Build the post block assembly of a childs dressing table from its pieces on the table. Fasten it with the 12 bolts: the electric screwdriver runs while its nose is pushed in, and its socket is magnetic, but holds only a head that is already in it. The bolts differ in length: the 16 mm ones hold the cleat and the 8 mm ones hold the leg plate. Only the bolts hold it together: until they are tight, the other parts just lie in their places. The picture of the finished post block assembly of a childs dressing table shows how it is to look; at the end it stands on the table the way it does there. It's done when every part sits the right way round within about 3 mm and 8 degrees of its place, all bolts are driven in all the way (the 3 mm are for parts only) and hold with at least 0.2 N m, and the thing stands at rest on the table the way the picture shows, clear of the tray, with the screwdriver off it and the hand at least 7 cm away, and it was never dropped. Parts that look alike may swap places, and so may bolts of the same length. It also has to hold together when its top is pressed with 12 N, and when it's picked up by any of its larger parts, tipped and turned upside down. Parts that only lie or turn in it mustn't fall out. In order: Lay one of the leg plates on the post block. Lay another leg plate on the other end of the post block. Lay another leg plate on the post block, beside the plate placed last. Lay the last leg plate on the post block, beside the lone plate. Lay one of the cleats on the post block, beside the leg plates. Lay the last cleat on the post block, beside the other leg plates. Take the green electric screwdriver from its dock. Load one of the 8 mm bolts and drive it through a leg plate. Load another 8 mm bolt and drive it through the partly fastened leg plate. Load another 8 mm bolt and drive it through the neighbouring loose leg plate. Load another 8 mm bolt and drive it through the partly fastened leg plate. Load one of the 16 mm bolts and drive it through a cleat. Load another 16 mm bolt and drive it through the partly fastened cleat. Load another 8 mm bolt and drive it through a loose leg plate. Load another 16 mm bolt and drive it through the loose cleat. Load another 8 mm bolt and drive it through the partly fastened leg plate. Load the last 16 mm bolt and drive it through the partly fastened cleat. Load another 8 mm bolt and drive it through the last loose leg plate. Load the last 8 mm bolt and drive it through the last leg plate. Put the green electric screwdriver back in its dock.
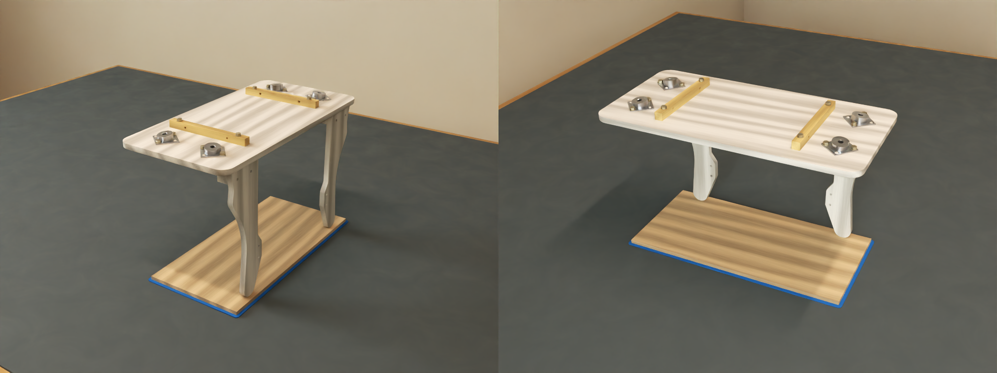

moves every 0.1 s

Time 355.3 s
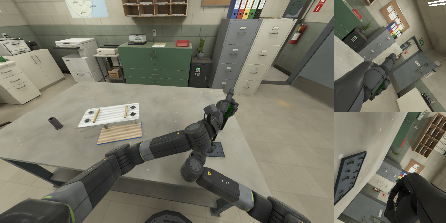C541 R561621329593522528471503596000t518541606i519553607m506543569r490542561l479540555e589618260 L573564330600499501501507400000t565405579i522455581m505457580r489460579l471451579e455602302 E507538

L499499500500497501500
L499502503
hold
Li500500495
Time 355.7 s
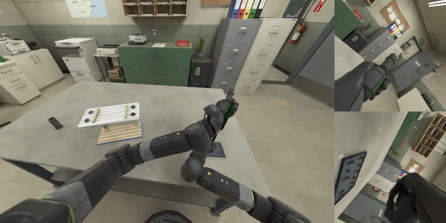C541 R561621329593522528471503596000t518541606i519553607m506543569r490542561l479540555e589618260 L573565330600499503503507400000t565405579i522455581m505457580r489460579l471451579e455603301 E507538

hold
hold
L499497498500502501500
L499495496500506501500
